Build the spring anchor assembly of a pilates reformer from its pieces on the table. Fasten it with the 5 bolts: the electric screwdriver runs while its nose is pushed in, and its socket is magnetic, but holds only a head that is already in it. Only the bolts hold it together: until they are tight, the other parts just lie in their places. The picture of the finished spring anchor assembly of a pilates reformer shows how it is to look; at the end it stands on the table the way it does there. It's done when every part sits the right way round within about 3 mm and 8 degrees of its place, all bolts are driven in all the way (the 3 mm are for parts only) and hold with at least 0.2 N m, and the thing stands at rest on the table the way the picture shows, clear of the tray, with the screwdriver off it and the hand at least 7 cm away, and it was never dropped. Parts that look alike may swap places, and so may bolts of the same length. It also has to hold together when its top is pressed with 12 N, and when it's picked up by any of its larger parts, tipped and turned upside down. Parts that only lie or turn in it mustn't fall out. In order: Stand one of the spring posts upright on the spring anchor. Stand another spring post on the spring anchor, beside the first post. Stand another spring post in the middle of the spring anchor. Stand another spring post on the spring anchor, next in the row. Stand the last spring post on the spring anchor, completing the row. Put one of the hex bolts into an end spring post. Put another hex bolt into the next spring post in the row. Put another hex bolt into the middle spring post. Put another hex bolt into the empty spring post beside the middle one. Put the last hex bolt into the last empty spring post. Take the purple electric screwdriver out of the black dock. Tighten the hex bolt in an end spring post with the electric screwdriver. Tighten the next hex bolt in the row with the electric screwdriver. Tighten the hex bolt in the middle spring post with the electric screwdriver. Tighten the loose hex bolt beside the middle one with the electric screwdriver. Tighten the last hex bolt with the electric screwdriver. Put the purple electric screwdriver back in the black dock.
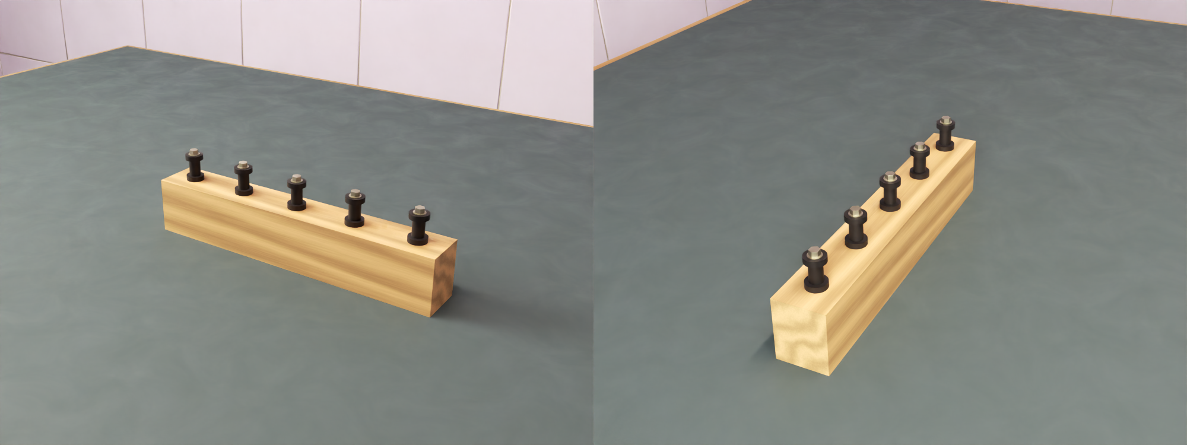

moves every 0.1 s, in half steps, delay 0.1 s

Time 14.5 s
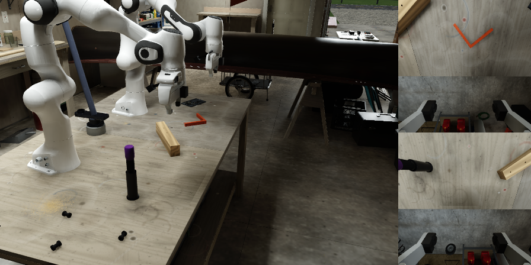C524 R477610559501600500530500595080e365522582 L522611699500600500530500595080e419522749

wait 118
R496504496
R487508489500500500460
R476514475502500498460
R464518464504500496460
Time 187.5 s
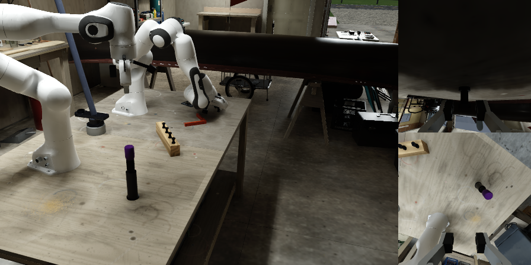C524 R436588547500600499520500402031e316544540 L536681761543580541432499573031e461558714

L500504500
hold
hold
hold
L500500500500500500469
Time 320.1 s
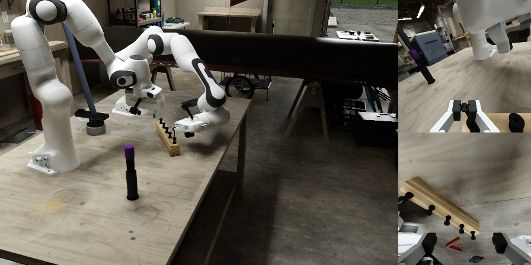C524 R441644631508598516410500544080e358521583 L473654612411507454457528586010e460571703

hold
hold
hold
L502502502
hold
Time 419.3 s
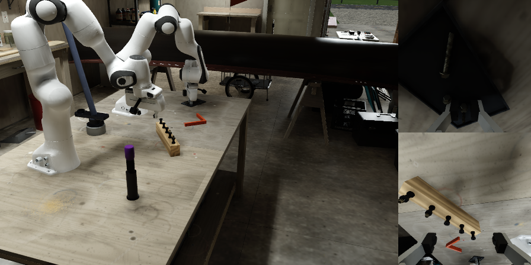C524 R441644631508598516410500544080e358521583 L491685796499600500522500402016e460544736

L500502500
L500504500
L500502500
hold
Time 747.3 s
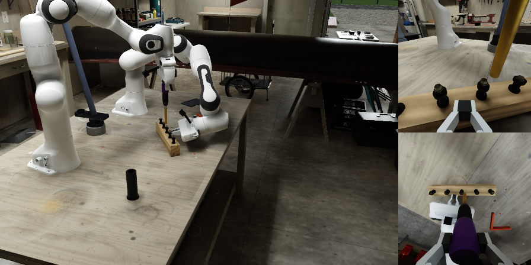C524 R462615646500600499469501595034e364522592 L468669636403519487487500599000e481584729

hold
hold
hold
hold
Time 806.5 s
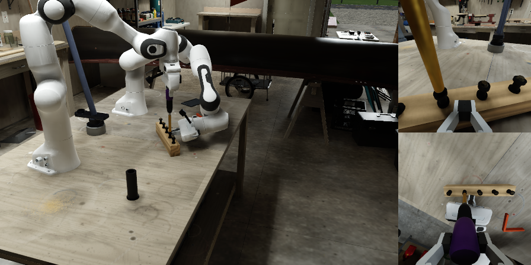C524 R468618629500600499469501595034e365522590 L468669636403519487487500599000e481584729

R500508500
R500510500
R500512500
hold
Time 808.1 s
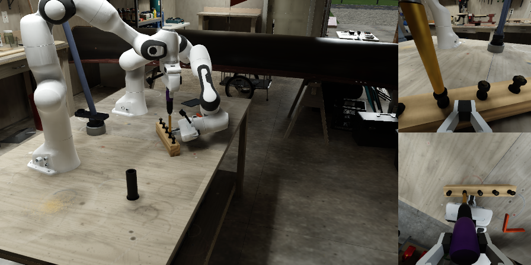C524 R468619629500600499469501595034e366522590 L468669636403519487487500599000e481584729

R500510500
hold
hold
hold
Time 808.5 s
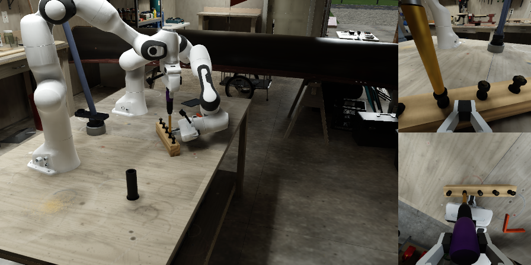C524 R469619629499600499469501595034e366522590 L468669636403519487487500599000e481584729

hold
hold
R498508500
hold
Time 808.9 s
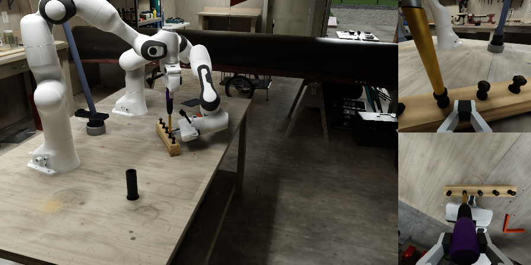C524 R469619629500600499469501595034e366522590 L468669636403519487487500599000e481584729

R500508500
R500510500
hold
hold
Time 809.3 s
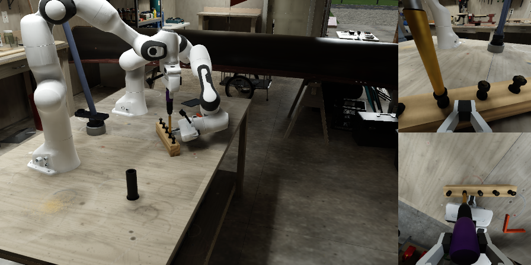C524 R468620629500600499469501595034e366522590 L468669636403519487487500599000e481584729

hold
hold
hold
hold
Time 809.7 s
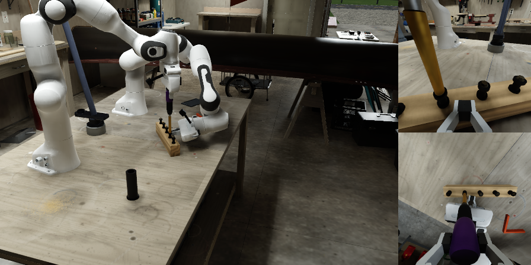C524 R468620629500600499469501595034e366522590 L468669636403519487487500599000e481584729

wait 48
R500506500
R498498500
R498488498
R501476492
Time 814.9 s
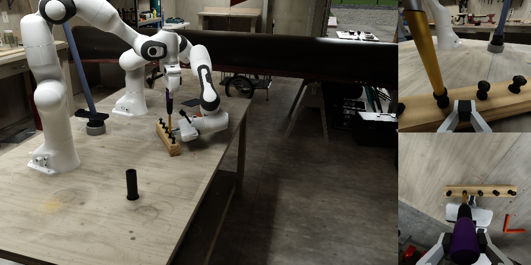C524 R468619629500600499469501595034e366522590 L468669636403519487487500599000e481584729

R507466480
R515472457
R519488445
R521498445
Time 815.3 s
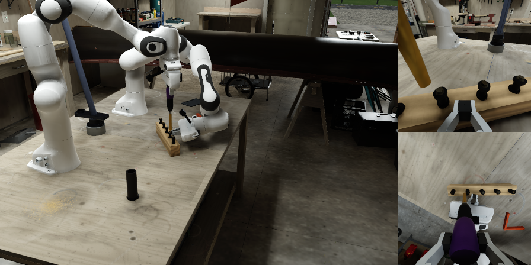C524 R470614624500600499469501595034e363522589 L468669636403519487487500599000e481584729

R517502455
R512506469
R507506482
hold
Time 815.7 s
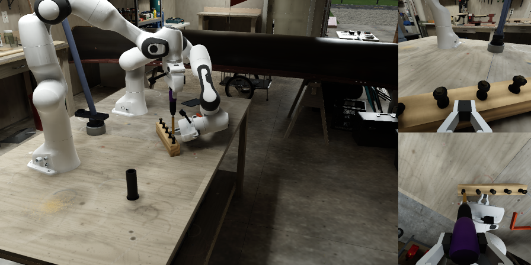C524 R473615614500600499469501595034e365522588 L468669636403519487487500599000e481584729

hold
hold
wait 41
R502500500
R500502500
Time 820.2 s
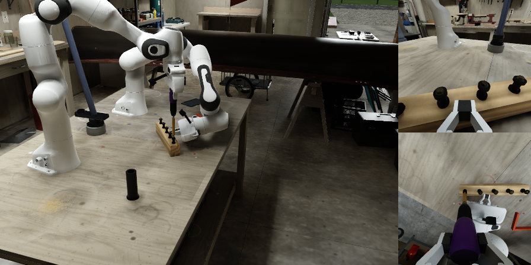C524 R474615613500600499469501595034e365522587 L468669636403519487487500599000e481584729

hold
R498502500
hold
hold
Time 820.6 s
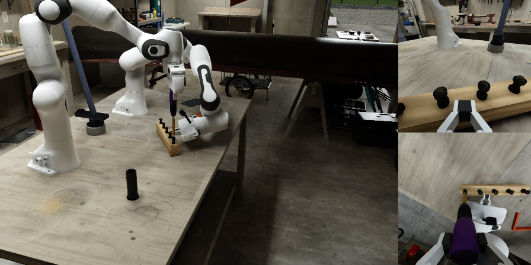C524 R474616613500600499469501595034e365522587 L468669636403519487487500599000e481584729

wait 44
R500500498
hold
R502500500
R500498502
hold
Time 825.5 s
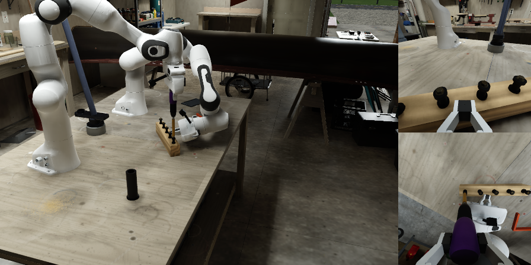C524 R474616613500600499469501595034e365522588 L468669636403519487487500599000e481584729

R500500502
R500502500
hold
R500500500
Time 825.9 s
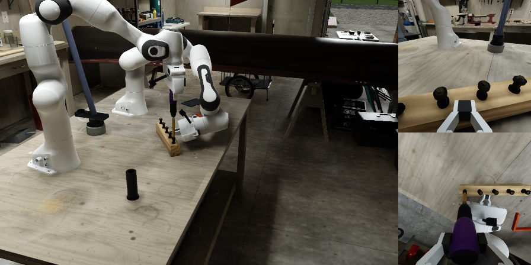C524 R473617614500600499469501595034e365522588 L468669636403519487487500599000e481584729

hold
R500500502
R500500502
R500502504
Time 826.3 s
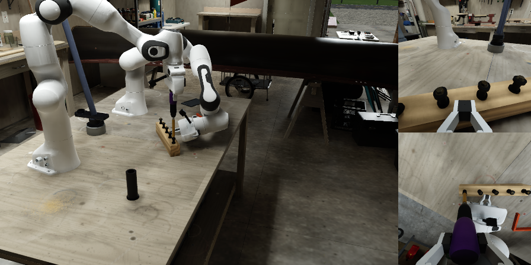C524 R474617614500600499469501595034e366522588 L468669636403519487487500599000e481584729

R500504502
R498504500
R498506500
R500508500
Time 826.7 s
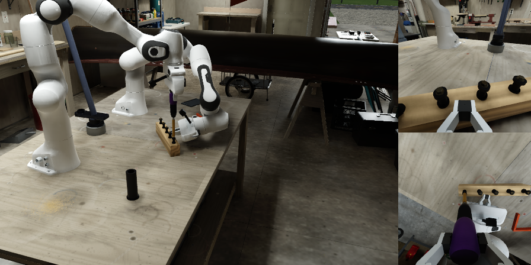C524 R474617614500600499469501595034e366522588 L468669636403519487487500599000e481584729

R500508500
hold
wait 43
R500504500
R500502500
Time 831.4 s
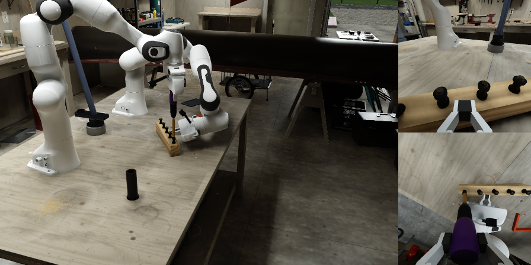C524 R474618614500600499469501595034e366522588 L468669636403519487487500599000e481584729

R498500500
hold
hold
hold
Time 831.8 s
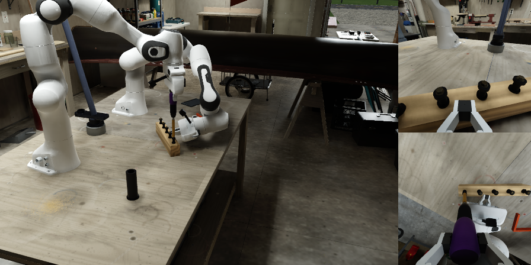C524 R473617614500600498469501595034e366522588 L468669636403519487487500599000e481584729

R500498500
hold
hold
hold
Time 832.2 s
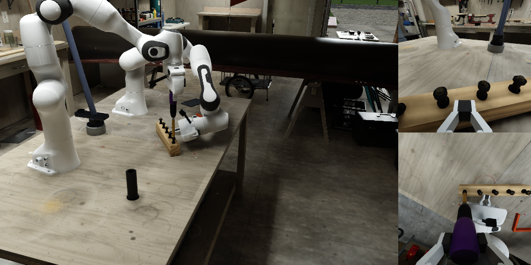C524 R473617614500600499469501595034e366522588 L468669636403519487487500599000e481584729

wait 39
R500500500
R500502500
R500504500
R498506500
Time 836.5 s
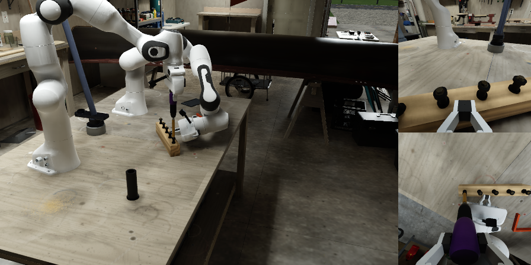C524 R473617614500600498469501595034e366522588 L468669636403519487487500599000e481584729

R498510500
R498510500
R500510500
hold
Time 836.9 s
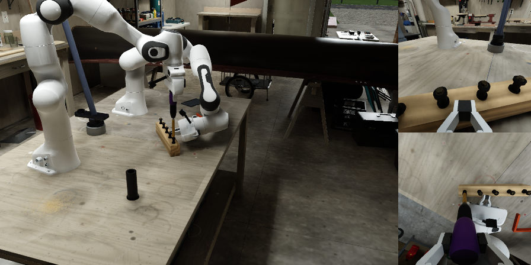C524 R473618614500600498469502595034e366522588 L468669636403519487487500599000e481584729

R498510500
hold
hold
R498510500
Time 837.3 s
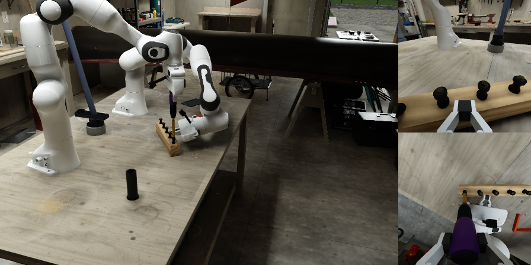C524 R473618614500600498469502595034e366522588 L468669636403519487487500599000e481584729

hold
hold
hold
R498510500
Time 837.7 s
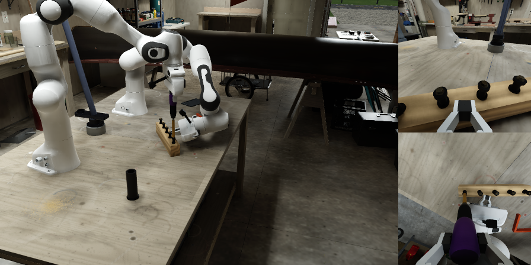C524 R473619614500600498469502595034e366522588 L468669636403519487487500599000e481584729

hold
hold
R500508500
hold
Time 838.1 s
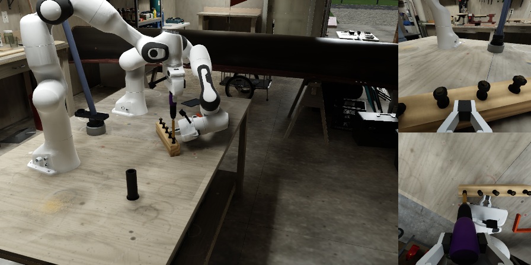C524 R473619614500600498469502595034e366522588 L468669636403519487487500599000e481584729

hold
R500510500
hold
hold
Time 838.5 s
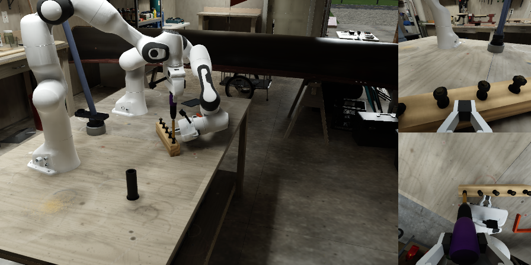C524 R473619614500600498469502595034e367522588 L468669636403519487487500599000e481584729

R498508502
R498510502
hold
hold
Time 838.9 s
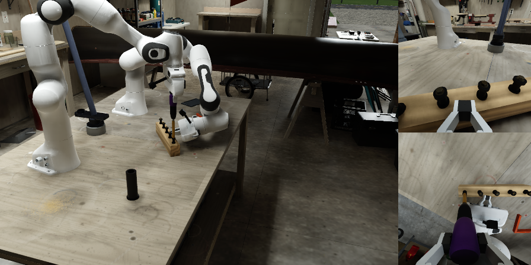C524 R473619614500600498469502595034e367522588 L468669636403519487487500599000e481584729

hold
R500510500
hold
hold
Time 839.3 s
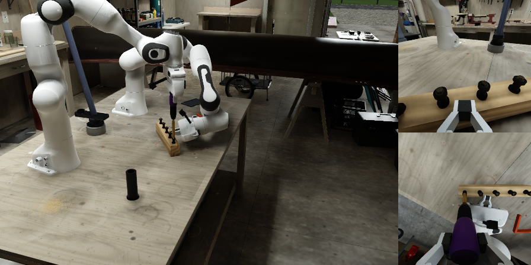C524 R474620614500600498469502595034e367522588 L468669636403519487487500599000e481584729

R498508502
hold
R498508500
hold
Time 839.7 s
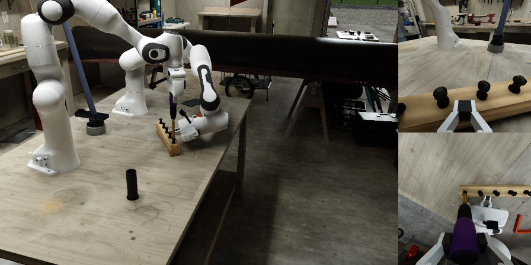C524 R473620614500600498469502595034e367522588 L468669636403519487487500599000e481584729

hold
R498510500
hold
hold
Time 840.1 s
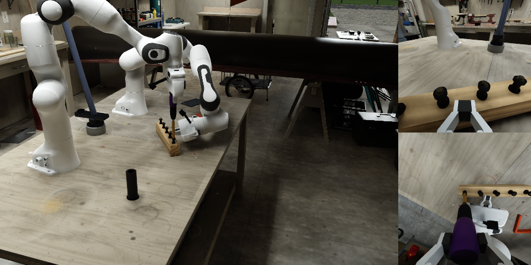C524 R473620614500600498469502595034e367522588 L468669636403519487487500599000e481584729

hold
hold
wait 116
R500502500
R500490500
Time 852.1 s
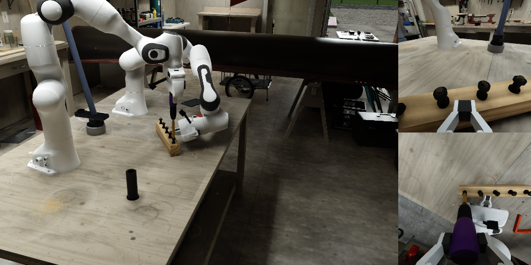C524 R473620614500600498469502595034e367522588 L468669636403519487487500599000e481584729

R498480500
R496472498
R491466487
R486474465
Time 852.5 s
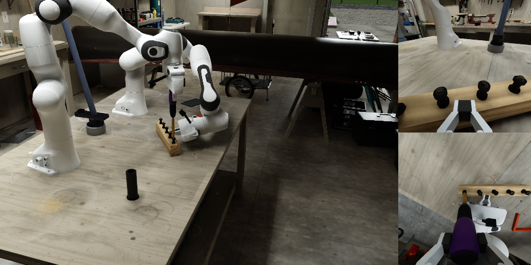C524 R473616614500600499469501595034e365522588 L468669636403519487487500599000e481584729

R480480443
R475484425e463496478
R471486414 L504500500
R466488410 L510492501
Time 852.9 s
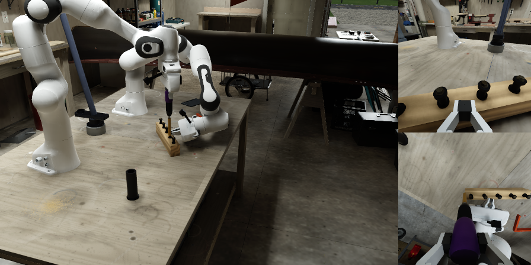C524 R468611600500600499469501595034e355521583 L468669636403519487487500599000e481584729

R468486408 L520480503
R472486406 L532470504500500500540
R472488406500502502500 L547464509
R470488404 L563462512
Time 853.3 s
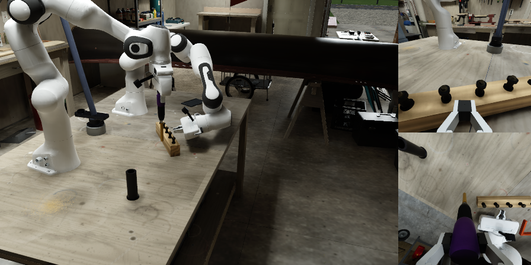C524 R462609582500600499469501595034e348521581 L472665637403519487487500599000e481583730

R468486404500500500500 L573462511
R468486404 L573464509
R466486406 L564468506
R462486406 L550474505
